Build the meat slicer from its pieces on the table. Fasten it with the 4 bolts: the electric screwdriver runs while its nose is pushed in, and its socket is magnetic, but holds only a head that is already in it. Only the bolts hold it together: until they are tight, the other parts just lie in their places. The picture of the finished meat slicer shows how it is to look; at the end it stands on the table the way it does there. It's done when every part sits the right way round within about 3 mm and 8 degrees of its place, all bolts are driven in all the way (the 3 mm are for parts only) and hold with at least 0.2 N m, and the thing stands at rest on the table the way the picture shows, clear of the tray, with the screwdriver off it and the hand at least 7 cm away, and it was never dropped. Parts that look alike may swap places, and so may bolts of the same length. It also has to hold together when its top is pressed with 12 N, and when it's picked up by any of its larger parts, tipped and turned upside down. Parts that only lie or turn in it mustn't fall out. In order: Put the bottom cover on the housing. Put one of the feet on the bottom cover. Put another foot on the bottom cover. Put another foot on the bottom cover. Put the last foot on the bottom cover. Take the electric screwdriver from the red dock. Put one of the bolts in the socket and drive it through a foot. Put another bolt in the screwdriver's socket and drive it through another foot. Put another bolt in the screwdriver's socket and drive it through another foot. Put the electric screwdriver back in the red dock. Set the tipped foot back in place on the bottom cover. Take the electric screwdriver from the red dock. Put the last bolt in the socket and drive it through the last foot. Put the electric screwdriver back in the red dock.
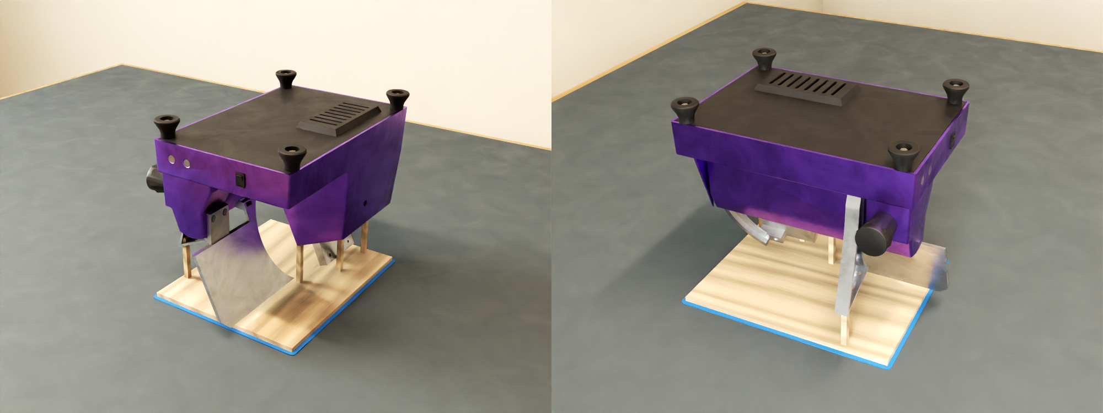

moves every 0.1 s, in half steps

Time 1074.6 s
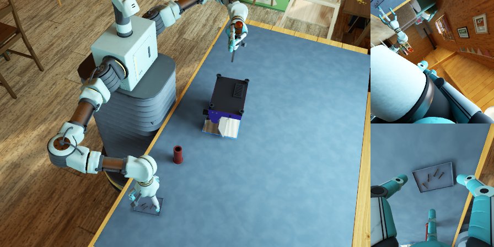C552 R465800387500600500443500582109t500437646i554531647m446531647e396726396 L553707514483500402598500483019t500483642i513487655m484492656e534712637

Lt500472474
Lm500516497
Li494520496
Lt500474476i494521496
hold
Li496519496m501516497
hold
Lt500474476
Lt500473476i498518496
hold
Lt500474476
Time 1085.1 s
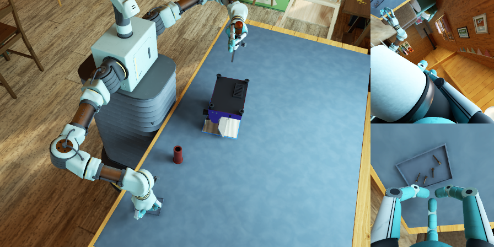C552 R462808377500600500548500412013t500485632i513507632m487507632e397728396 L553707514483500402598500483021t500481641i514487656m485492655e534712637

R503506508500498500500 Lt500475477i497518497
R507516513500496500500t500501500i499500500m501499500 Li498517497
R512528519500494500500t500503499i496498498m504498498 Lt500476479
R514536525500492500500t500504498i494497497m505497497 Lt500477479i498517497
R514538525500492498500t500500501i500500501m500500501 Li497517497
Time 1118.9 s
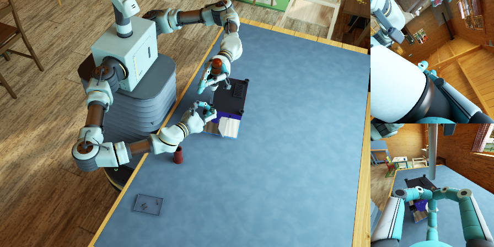C552 R527736451569511571558549436000t500492632i506504632m493504631e417727393 L518688435455498411589501455021t500481641i513487655m484492656e542696558

Lt501473475
Lt501472474m500515497
Lt501474476
R498492504 Lt501475477i499516497
R499482506 Lt501475477
R499476506 Lt501474476m499515498
R501476506 Lt501473475
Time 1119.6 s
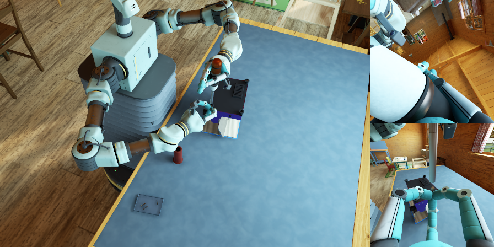C552 R527734452569511571558550436000t500492632i506504632m493504631e417727393 L518688434455498411589501455018t500481641i511489654m485492655e542696558

R501480506 Lt501473476i500516498m499515498
R498482504 Lt501475477
R499486506 Lt501474476i501515498
R497488506 Lt501471474i501515498m503517496
R497492508 Lt501473475
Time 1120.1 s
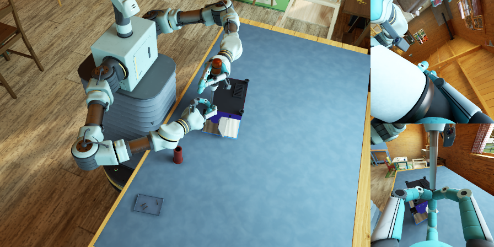C552 R527731452569511571558549435000t500492632i506504632m493504631e418725394 L518688435455498411589501455021t500481641i512488655m483491656e542696558

R495492507 Lt501473476
R494494503 Lt501474476i502515499
R498494498m504498498 Lt501473475
R502496496i495496496 Lt501471474
R506496497i496497497 Lt501473475i500516498
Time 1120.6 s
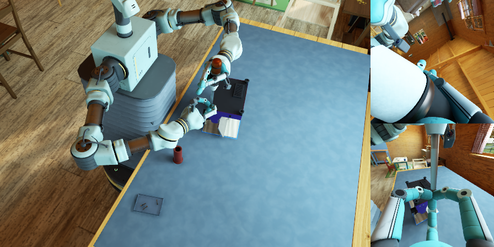C552 R527731452569511571558550436000t500492632i506504632m493504631e417725394 L518688435455499411589501455023t500480640i517485657m486493655e542696558

R506496499 L500496504502498498500t501475477
R507496505 L502496502502492498500t501476477i498518497
R503496508 L504494502502488500500t501475477i497518497m499515498
R497496512 L506494501500484500500t501474476i496519497
R493496511 L506494501500482500500t501476478i494519496
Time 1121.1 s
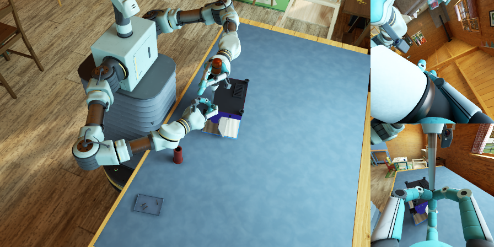C552 R528731452569511571558549436000t500492632i506504632m493504631e418725394 L519688434458499409591500458026t500479640i517485657m483491656e542695559

R491496509 L506496499500480500500t501475478m502517496
R490496503 L506496499502480500500t501475477i495519496
R492498499 L506496499502482500500t501473476i495519495m502517496
R496498496 L508494499502476500500t501471475i497518496m501516497
R502502498 L514494499502466498500t501474477i495519495
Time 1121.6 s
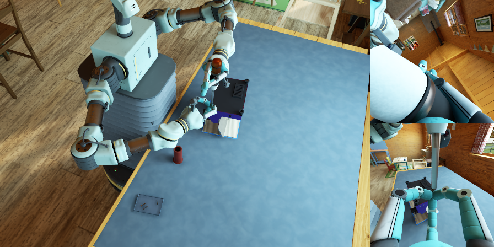C552 R527731452569511571558549436000t500492632i506504632m493504631e417725394 L521688433472499404596501472022t500480641i515486656m485492655e542693561

R504504502e510498499 L520494498502458498500t501475477i497518495m500515497
R502504504 L524494500502452498500t501473476i495519494
L524494502500450500500t501472475i499517495
R498496504 L522498504500448500500t501474476i502514496
R498492504 L520498504502454500500t501474477i504513498e468466483
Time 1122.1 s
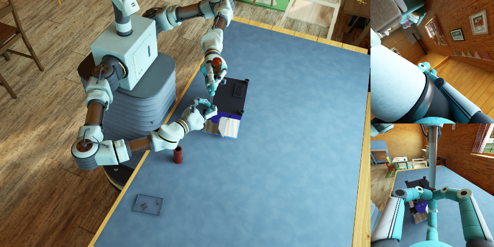C552 R527732452569511571558549436000t500492632i506504632m493504631e418725394 L527688432504499400600501504016t500480640i508491652m487493655e540686560

R497490506 L512496505t501476478i507511500
R495492508e504498500 Lt501475477i508509501
R495492507 Lt501473476i507509501e490488497
R496494502e500494500 Lt501475477i507509501
R498500498 Lt501475477
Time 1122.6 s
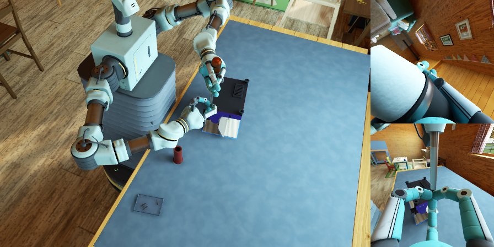C552 R527731452569511571558550436000t500492632i506504632m493504631e417725394 L529688432517499401599500517018t500481641i513489654m487493655e537683559

R502496496 Lt501474477i504511500m498514498
R504496498 Lt501475477
R506498501 L498498504502496500500t501474477i501512499m498514498
R505496506 L503496506500490500500t501472475i500512499m498514498
R501496510 L507496505500484500500t501473475
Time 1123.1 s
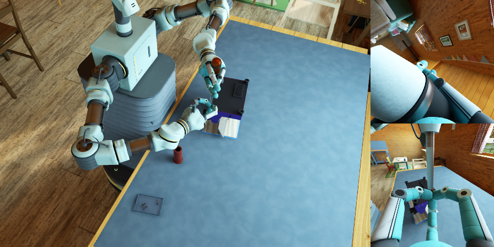C552 R528731451569511571558550436000t500492632i506504632m493504631e418724394 L529688432519499402598500519019t500484643i514487655m485492655e537683559

R495498512 L507496505502482500500t501472475i498514498
R493498513 L507496505502480500500t501473476
R489496509 L507496507502480500500t501476478i497514498
R490494505 L507496507502480500500t501474477
R492494499 L507496507502480500500t501472475e475482484
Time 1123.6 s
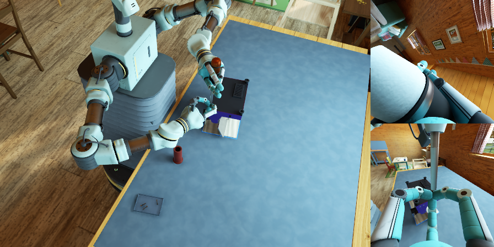C552 R527731453569511571558549436000t500492632i506504632m493504631e417724394 L532688433531499405595500531019t500484643i514486656m484492656e534680556

R498496498 L505496506502482500500t501471475i497516497
R500496500 L503496506t501471474i497516497
R502494504 Lt501473475i497516497m500515498
R503494506 Lt501472474
Lt501474476
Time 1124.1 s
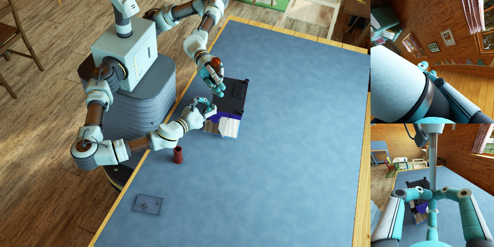C552 R527730452569511571558550436000t500492632i506504632m493504631e418725394 L533688433539499408592500539023t500479639i512488655m482490656e531678555

R500494504 Lt501475477m501516497
Lt501475477
Lt501472474i499515498m503518497
Lt501471474m505518496
Rt500504498i495496496 Lt501472474i499515498
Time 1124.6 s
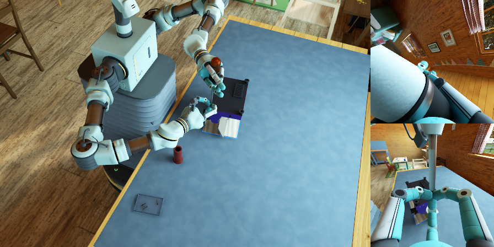C552 R527730452569511571558549436000t500492632i506504632m493504631e418725394 L533688434539500408592500539024t500479639i513487656m481490657e531678555

Rt500504497m505497497 Lt501475477m502517496
Rt500505497i494495495 Lt501476477i498516497m503517496
Ri493495495m506497496 Lt501475477m503517496
Rt500506496i492495494m507496495 Lt501474476i498516497
R498498504i491494493 Lt501475477
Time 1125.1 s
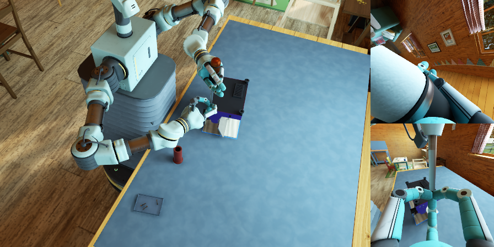C552 R527730452569511571558549436000t500492632i506504633m494503631e418725394 L533688434538500408592500538018t500481641i511488655m486493655e531678555

Lt501473476
R500502502t500505497i493495494m506497496 Lt501474476i500515498m500515497
R500504500t500504497i494496495m505497497 Lt501473475
R500506500m504498497 Lt501472474i501515498
R500510500i495496496 Lt501474476
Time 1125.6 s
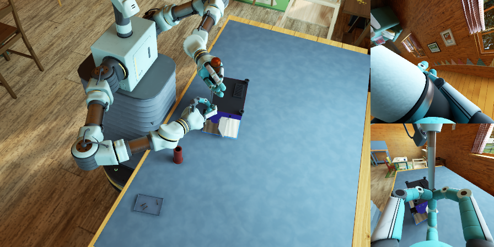C552 R527731452569511571558549436000t500492632i506504633m494503631e418725394 L533688434539500408592500539020t500478639i512488655m487493655e531678555

R498514502t500503498i495497496m504498498e504504500 Lt501476477i501515498
R498520502 Lt501476477
R498522502m503498498 Lt501475477
R498526504i496497497 Lt501476478m498514498
R498518504 Lt501477478
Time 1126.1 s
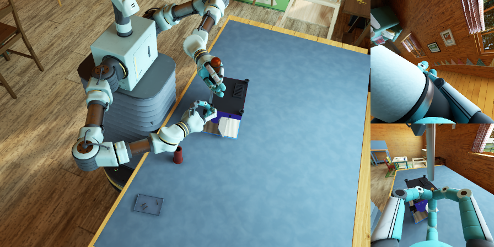C552 R527735452569511571558549436000t500492632i506504633m494503631e418727393 L533688434539500408592500539019t500479639i512488655m487493655e532678554

Lt501476478m498514498
Lt501475478
Rm503499498 Lt501477479
Lt501475478i501515499
Lt501473476
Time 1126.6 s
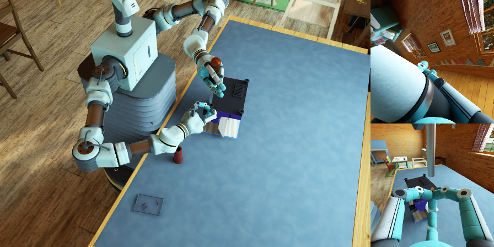C552 R527737452569511571558549436000t500492632i506504633m494504631e418728393 L533688434539500408592500539019t500483643i514487656m485492655e532678554

Lt501473476
Lt501473476i500516498
Lt501476478i498517498
Lt501476478
Lt501475478i497518497
Lt501476478i497517497
Lt501475478
Lt501473476i496518496
Lt501474477i496518496
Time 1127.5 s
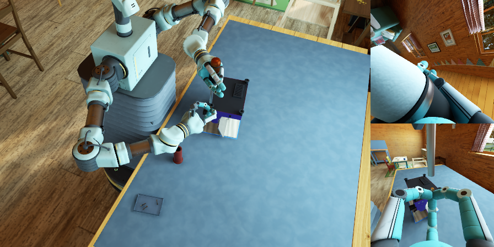C552 R527737452569511571558549436000t500492632i506504633m493504631e418728393 L533688434539500408592500539019t500481641i512488655m485492655e532678554

Lt501474477
Lt501474477i498516497
Lt501473476i500515498
Lt501472475
Lt501472475i499515498
Lt501473476i499515498
Lt501474476
Lt501472475i498516497
Lt501472475i498516497m500515497
Lt501473475i498516497
Lt501472474
Lt501474476
Lt501475477
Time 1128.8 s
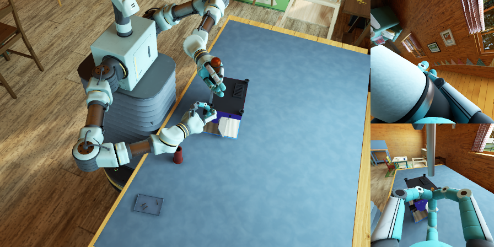C552 R527737452569511571558549436000t500492632i506504633m493504631e418728393 L533688434539500408592500539019t500480640i512489655m486493655e532678554

Lt501476477
Lt501475477i500514498
Lt501474477m499514498
Lt501476478
Lt501473476i500514498m499514498
Lt501471475i500514498
Lt501473476
Lt501473475i501514499
Lt501472475m501516497
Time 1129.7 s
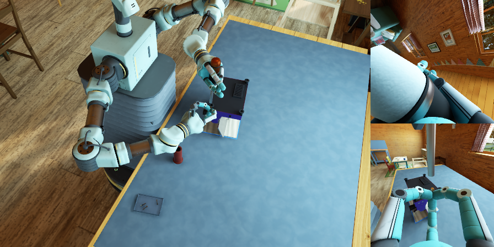C552 R527737452569511571558549436000t500492632i506504633m493504631e418728393 L533688434539500408592500539021t500482641i514487656m483491656e532678554

Lt501473475i499515498
Lt501474476i499515498m502516497
Lt501473476
Lt501474476i499515498
R498494502t500506496i492495493m507496495 Lt501473475i498516498m501516497
R498492504t500509493i488493489m511494491 Lt501471475i497516497m503517496
R500488504t500510493i486492488m512493490 Lt501473475
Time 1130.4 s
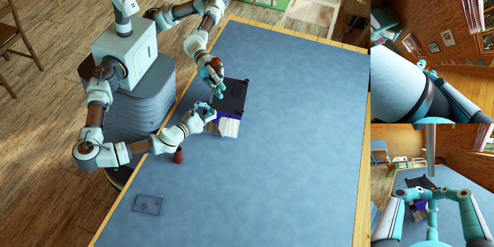C552 R527737452569511571558549436000t500493632i506504632m494503631e418728393 L533688434539500408592500539024t500481641i517485657m484492656e532678554

R500486504m513493490 Lt501473476i496516497
R500486504i486491488 Lt501471474i495517496
Lt501472474
Rt500511492 Lt501469473
Lt501470473i497516497
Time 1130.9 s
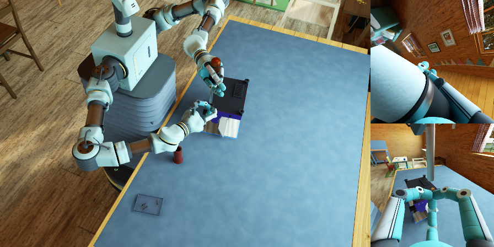C552 R527735452569511571558549436000t500493633i506504633m494503632e418727393 L533688434539500408592500539017t500481641i511489655m486493655e532678554

Lt501472474
Lt501472474m499514497
Lt501472474i499515498
Lt501471473i499514498m499514498
Lt501471473i499514498m500515497
Lt501471473m500515498
Lt501472473m499514498
Lt501473474
Lt501474475m500515497
Lt501475475
Lt501475476m501515497
Lt501475476i498515497
Lt501475476
Lt501475476
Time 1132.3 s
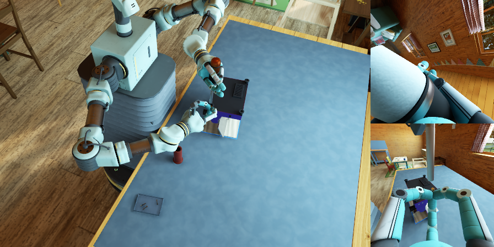C552 R527735452569511571558549436000t500493633i506504633m494503632e418727393 L533688434539500408592500539020t500480640i512488655m485492655e532678554

Lt501474476
Lt501475476
Lt501476477
Lt501475477
Lt501477478
Lt501476478
Lt501475477
Lt501475478
Lt501475477
Lt501473476i501513499
Lt501472476
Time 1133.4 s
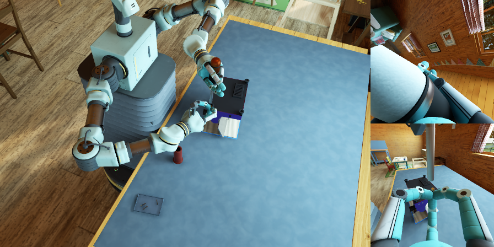C552 R527735452569511571558549436000t500493633i506504633m494503632e418727393 L533688434539500408592500539020t500481641i512488655m485492655e532678554

Lt501475477i501513499
Lt501472475
Lt501472475
Lt501474476i498515498m500515498
Lt501475477
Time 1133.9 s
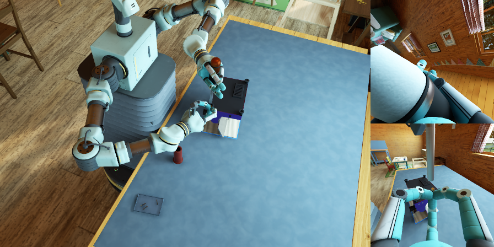C552 R527735452569511571558549436000t500493633i506504633m494503632e418727393 L533688434539500408592500539025t500479640i516486657m484491656e532678554

Lt501476478i498515498
Lt501476478i496516497m504517496
Lt501475477m505518496
Lt501475478i496516497
Lt501476479i495516496m501516497
Lt501475478i495516496
Lt501472476m501516497
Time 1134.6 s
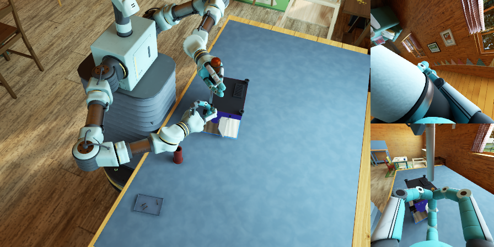C552 R527735452569511571558549436000t500493633i506504633m494503632e418727393 L533688434539500408592500539017t500486645i511488655m483491656e532678554

Lt501470474i496515497
Lt501471475
Lt501474476i497515497
Rt500511491 Lt501476478i498514497
Lt501474477i499514498m502516496
Lt501475477i499514498
Ri486491488 Lt501474476i499514498m503516496
Lt501472475i500513498
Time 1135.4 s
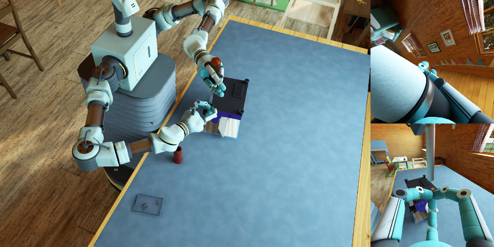C552 R527735452569511571558549436000t500493633i506504633m494503632e418727393 L533688434539500408592500539017t500481641i511489655m486493655e532678554

Lt501475477m501515496
Lt501476478i501513499
Lt501475477m501515496
Lt501475478
Lt501475477m499514498
Lt501474477i496516497m498514498
Lt501472476m498514498
Lt501474476m498514498
